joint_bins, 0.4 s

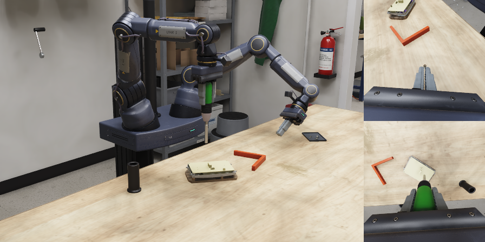R joints 6 28 22 71 -29 89 15, 519 -236 288, -1 0 -100, 1 -100 0, 35. L joints 19 54 0 67 21 79 37, 534 222 68, -18 -71 -68, -90 40 -17, 3. Torso joints 454. Base. Camera 1480 -1347 644, -67 69 -28, 72 70 0

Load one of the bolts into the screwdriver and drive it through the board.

104 137 129 130 127 126 156 0 134 142 153 156 177 111 138 12 128 128 128 128
